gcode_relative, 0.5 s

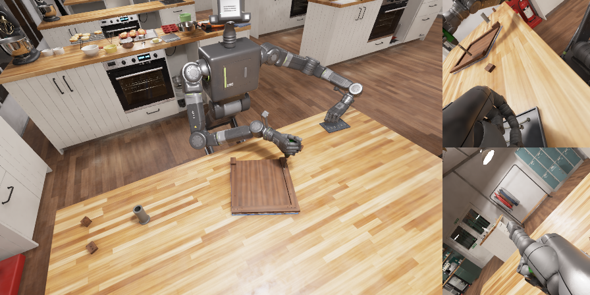R 519 101 207, 47 88 -2, 88 -47 1, 0, tips 66 95 80, 22 43 74, 5 42 74, -11 40 73, -29 45 76. L 317 499 21, 1 -10 -99, -9 99 -10, 0, tips 18 -42 105, 19 -54 107, 6 -44 64, -10 -43 57, -22 -41 52. Base. Camera 1011 -471 850, -68 25 -69, 41 91 -7

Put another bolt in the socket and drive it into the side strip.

T2 G91 G1 X0.3 Y0.0 Z1.8
T2 M100 (middle) 0.0 -0.1 -1.2
T2 M100 (ring) 0.0 -0.5 -1.0
T2 M100 (little) -0.2 -0.8 -1.0
